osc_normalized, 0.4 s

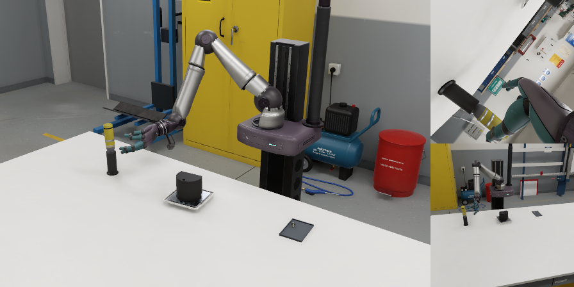R 510 -380 142, 63 -77 -11, 76 64 -11, 96, tips 15 -12 123, 24 106 124, 6 107 125, -10 40 66, -21 39 60. Base. Camera 1727 956 880, -74 -55 -38, -60 80 1

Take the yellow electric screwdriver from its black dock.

[-0.030, -0.040, 0.020, -0.018, -0.007, -0.016, -1.00, 0.000, 0.000, 0.000, 0.000, 0.000, 0.000, 0.000, 0.000, 0.000, 0.000, 0.000, 0.000, 0.000, 0.000, 0.000, 0.000, 0.000, 0.000]
